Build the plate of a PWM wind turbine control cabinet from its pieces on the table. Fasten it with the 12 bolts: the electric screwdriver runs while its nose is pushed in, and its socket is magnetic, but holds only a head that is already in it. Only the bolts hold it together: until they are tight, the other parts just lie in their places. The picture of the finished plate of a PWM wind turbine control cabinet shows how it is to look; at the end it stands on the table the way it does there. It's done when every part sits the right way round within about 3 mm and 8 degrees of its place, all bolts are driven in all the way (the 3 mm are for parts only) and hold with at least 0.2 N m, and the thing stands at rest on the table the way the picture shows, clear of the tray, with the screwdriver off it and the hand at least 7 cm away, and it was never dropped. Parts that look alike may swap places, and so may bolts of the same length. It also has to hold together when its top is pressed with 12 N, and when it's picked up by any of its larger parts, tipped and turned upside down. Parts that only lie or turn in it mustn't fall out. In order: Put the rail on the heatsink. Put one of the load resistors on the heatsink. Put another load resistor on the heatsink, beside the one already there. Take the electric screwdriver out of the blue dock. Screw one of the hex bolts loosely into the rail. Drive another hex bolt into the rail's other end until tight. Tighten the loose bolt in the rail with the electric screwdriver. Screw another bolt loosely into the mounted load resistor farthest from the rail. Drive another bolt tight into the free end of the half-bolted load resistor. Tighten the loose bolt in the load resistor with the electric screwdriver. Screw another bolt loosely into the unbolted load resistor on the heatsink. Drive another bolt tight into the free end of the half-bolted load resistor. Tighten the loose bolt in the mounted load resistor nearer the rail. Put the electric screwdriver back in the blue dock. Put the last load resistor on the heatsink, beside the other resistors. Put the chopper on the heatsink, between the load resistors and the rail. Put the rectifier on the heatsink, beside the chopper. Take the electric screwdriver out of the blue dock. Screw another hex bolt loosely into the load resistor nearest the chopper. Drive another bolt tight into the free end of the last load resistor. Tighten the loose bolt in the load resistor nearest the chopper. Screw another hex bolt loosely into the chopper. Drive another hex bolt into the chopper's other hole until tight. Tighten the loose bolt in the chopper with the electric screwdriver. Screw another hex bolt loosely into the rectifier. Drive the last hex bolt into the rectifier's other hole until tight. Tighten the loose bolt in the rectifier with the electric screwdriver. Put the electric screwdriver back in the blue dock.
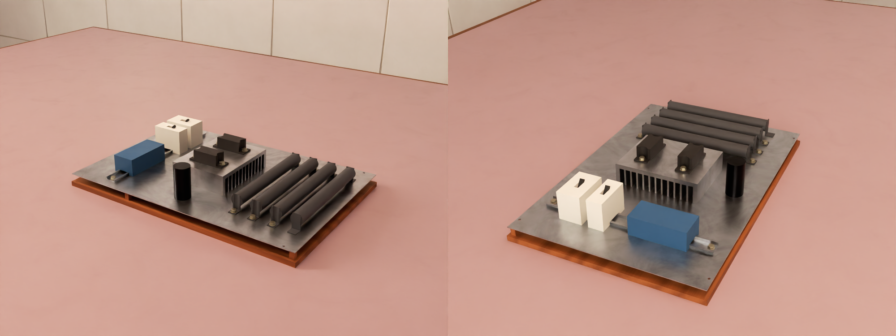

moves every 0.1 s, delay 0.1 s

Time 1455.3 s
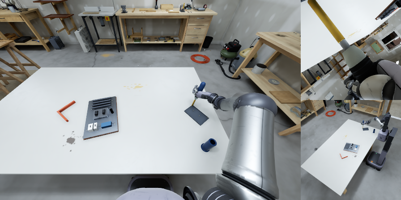C550 R584628382506507600401516504000t514555598i518560604m504531601r489548602e576565295 E500550

R496499495499496497500
R494501492499493494500
R491502489498489490500
R489504486498485487500
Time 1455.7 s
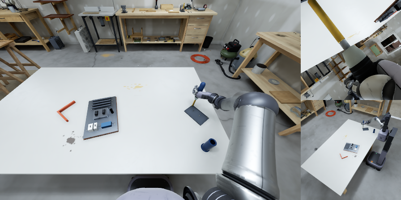C550 R583628380502507600402519501000t514555598i518560604m504531601r489548602e576564294 E500550

R487505484498482485500
R486505483498481484500
R486505482497480484500
R486505482497480484500
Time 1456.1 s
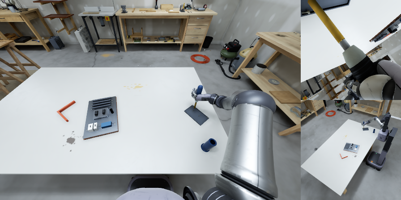C550 R580630376486510599407534484000t514555598i518560604m504531601r489548602e574563296 E500550

R486505482497481484500
R486504482498481484500
R486504482498480483500
R485504483498480483500
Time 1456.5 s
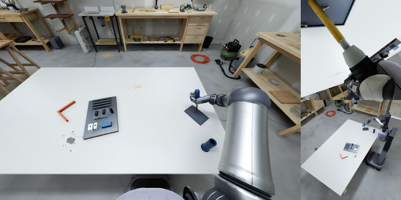C550 R575632370468516593420548464000t514555598i518560604m504531601r489548602e570561297 E500550

R485504483498480483500
R485504483498481484500
R486504483500481484500
R485504483503481484500
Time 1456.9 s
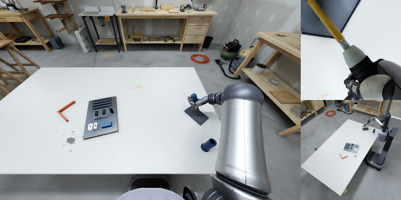C550 R570634365452525584440561448000t514555598i518560604m504531601r489548602e564559299 E500550

R485505483505480485500
R484505483507480485500e485490501
R485506483508480486500
R485506484508480486500
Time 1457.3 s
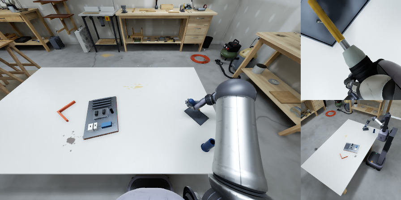C550 R565637360440531574463571440000t514555598i518560604m504531601r489548602e559556300 E500550

R485506484508480486500
R484506484508480485500
R484505483509481486500
R484505483509481486500
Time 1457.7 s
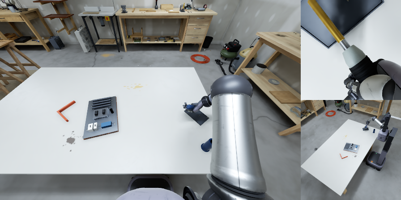C550 R560639355430534562488581442000t514555598i518560604m504531601r489548602e554553300 E500550

R485506484508481487500
R487509486508482487500
R490514489507485489500
R493519492506488491500m500498499
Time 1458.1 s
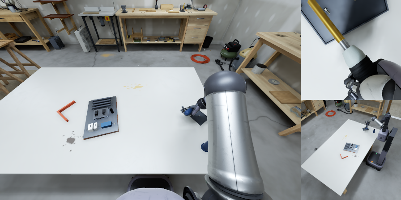C550 R555641350423539551511586450000t514555598i518560604m504531601r489548602e548550300 E500550

R496523495505490493500
R498524498505492495500
R500522499504493496500
R501517499503495497500
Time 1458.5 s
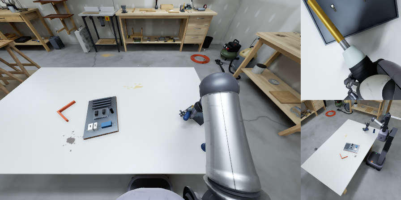C550 R554649348421542544524588458000t514555598i518560604m504532602r489548602e546553301 E500550

R501511499
R500505499t501510494
R499502499
hold
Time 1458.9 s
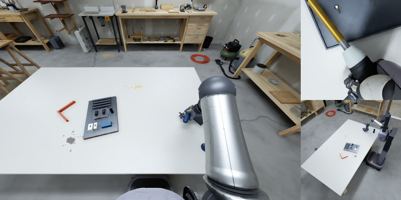C550 R554653348420543541528588462000t514555598i518560604m504532602r489548602e547556302 E500550

hold
hold
hold
hold
hold
hold
Ri499492498m500497498
hold
hold
hold
hold
hold
Rm500498499
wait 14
R499499499501500499500
R499500500
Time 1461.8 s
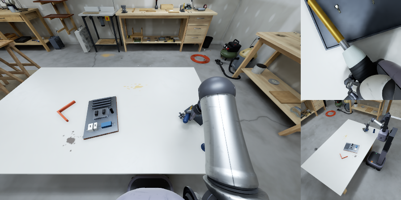C550 R554654348420543541528588462000t514555598i517560604m504532601r489548602e547557302 E500550

R499500501
R499501502
R499502502500500499500
R499502501
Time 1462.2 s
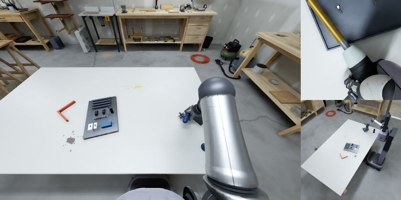C550 R554655348420543542528589463000t514555598i517560604m504532601r489548602e548557302 E500550

R499501501
R499500500500500499500
hold
Rm500497498
hold
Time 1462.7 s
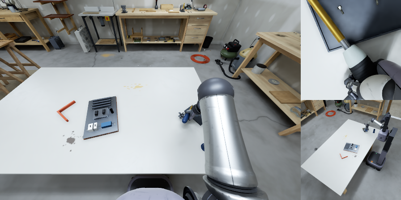C550 R554655349420543542529588463000t514555598i517560604m504532601r489548602e547558303 E500550

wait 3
R501499500m500498499
R502499501
R502499501t502511493
R501499501
hold
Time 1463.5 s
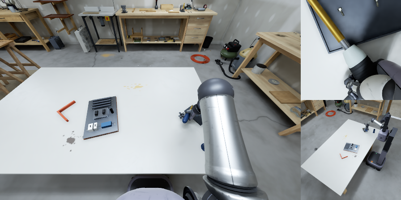C550 R555656349420543542528588463000t514555598i517560604m504532601r489548602e548558303 E500550

Rt502510494
Rm500497498
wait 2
Rm500497499
R498498499m500498499
R496498498501500501500
R496496499505502506500m500497498
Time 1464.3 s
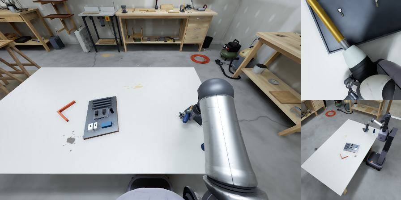C550 R555655349420543542529588463000t514555598i517560604m504532602r489548602e548558303 E500550

R498496500508504510500
R501496501507504509500
R502497502
hold
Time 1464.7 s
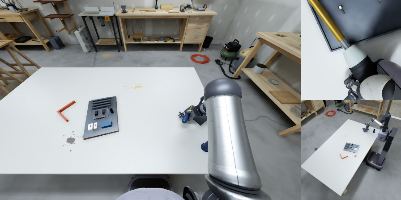C550 R554655350419533548519593468000t514555598i517560604m504532601r489548602e552558302 E500550

R500498501
hold
hold
hold
hold
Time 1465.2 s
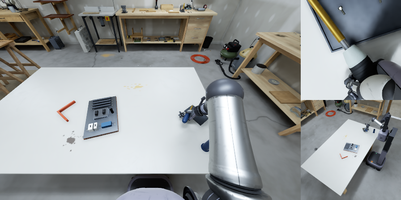C550 R555654350419532549518593469000t514555598i517560604m504532601r489548602e554558302 E500550

hold
R499499500
R498499498
R497498498502500503500
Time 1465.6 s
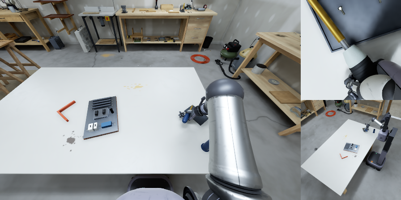C550 R555654350419532549518593469000t514555598i517560604m504532601r489548602e554558302 E500550

R497496499505503508500
R499495500507504510500
R501496501
R502497501
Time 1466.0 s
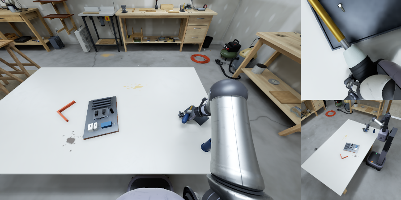C550 R554654350418525552511595472000t514556598i517560604m504532601r489548602e557558301 E500550

hold
hold
R500499500500500500500
hold
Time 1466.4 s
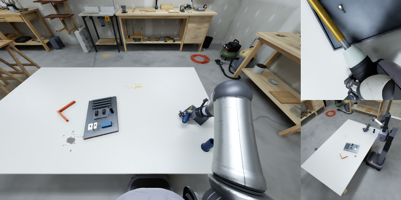C550 R555653351418520554508596475000t514555598i517560604m504532601r489548602e559559301 E500550

hold
hold
hold
R499499499
R498499498
